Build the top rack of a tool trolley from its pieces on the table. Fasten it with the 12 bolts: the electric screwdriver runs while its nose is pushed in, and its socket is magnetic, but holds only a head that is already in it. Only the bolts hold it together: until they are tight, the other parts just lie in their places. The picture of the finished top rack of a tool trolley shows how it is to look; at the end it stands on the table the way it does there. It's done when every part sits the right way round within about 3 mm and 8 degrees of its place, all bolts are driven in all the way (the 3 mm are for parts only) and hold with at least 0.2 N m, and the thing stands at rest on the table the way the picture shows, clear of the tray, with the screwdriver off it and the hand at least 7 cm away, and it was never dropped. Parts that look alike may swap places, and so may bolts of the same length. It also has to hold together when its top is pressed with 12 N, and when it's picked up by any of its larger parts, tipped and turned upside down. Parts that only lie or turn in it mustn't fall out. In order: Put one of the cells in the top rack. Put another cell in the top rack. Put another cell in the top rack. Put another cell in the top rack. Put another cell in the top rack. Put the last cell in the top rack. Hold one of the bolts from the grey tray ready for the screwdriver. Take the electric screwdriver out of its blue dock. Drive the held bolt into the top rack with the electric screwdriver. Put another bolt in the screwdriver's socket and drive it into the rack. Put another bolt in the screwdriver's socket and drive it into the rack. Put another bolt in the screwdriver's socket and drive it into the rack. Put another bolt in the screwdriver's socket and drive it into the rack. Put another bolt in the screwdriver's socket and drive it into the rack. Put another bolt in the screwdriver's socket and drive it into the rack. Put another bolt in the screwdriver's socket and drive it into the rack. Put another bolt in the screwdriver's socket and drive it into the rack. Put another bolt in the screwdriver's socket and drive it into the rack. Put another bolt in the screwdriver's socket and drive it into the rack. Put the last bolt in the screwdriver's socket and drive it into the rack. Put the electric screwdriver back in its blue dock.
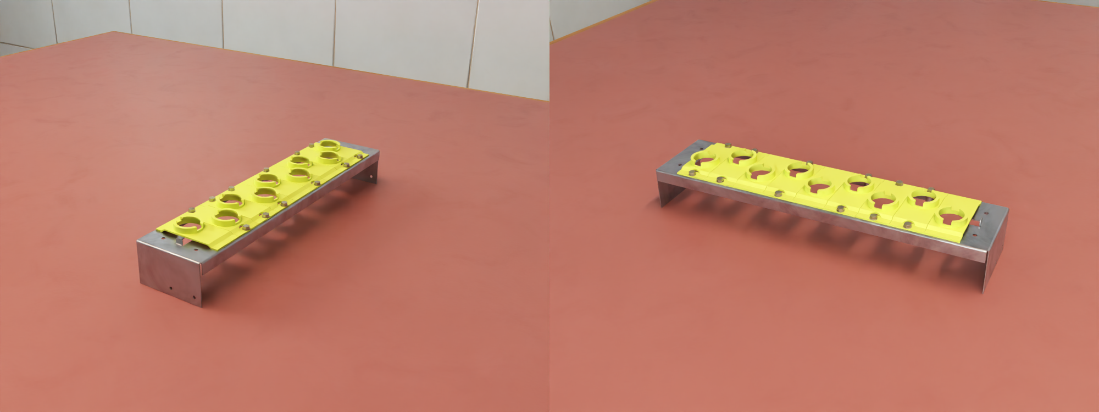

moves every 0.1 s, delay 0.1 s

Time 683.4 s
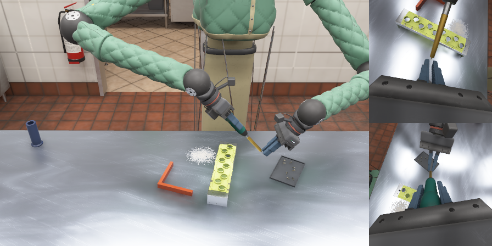C535 R544670482565576498530472409034e402604547 L572699482438578501501500600009e697660570

R486493489503505509500 L518505504494508498500
R483494484504507513500 L519508503489514496500
R482495480505508516500 L518510503485521494500
R481496478506509518500 L515509503481528492500
R480498477505510519500e520480475 L514507503480531491500e505485487
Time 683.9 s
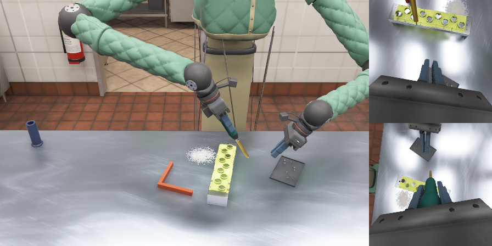C535 R536669474549587498524484404034e404597542 L580703483444583501526517595009e701656571

R480500477504510519500 L512507504481532491500
R482501478503511519500 L512507504482533491500
R483504479503511518500 L512508504483534491500
R483507480502511518500 L512506503484535491500
R485511483502509516500 L512507503485535491500
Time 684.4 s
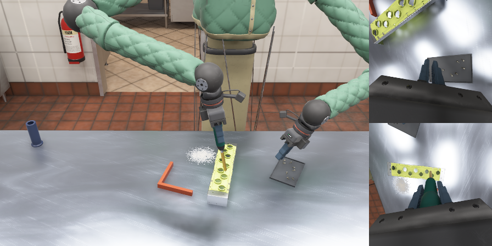C535 R527670462518598499509497400034e412588532 L586708484458591501576535555009e705649567

R488512487501507513500 L512507503486536491500e500486484
R492511491500505509500 L511507503487536491500
R494509496499503505500 L511506502488537491500
R497504499500502502500 L511507503490537490500
R498500501 L512507503491537490500
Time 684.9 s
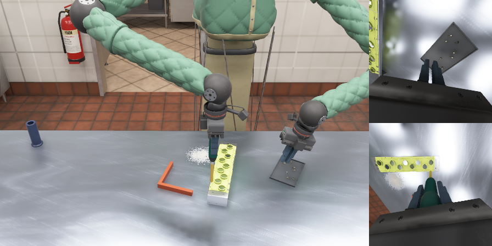C535 R522677457501600499499499400034e420587526 L592712485474597501596526489009e707642561

L511507503492537491500
L511508503493537491500e495488483
L510509503495538491500
L510509503496538491500
L509509503497534492500
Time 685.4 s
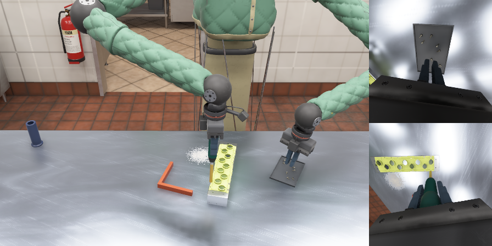C535 R522677457500600499499499400034e420587526 L598718486492600500566505425009e707634554

L508509503498529493500
L506508502499521494500
L504506502500513496500
L502503502500506498500
L501500501
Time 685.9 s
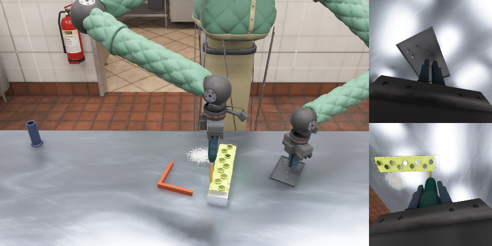C535 R522677457500600499499499400034e420587526 L601722487501600500537500407009e705633551

hold
L500498501500500500500
hold
hold
hold
hold
hold
L500499501
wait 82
R500499501 L499500501500501500500
R500502500 L499501501500504500500
R500504500 L500504501500505500500
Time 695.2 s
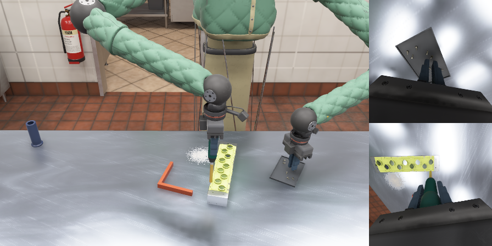C535 R522677457500600499499499400034e421587526 L601722487501600500536500407009e705633550

R500505500e507504496 L500506501500506500500
R500504500 L499507502500505500500
R499502500 L499505502
R499501501 L500504501
R500500500 L500502501500500500492
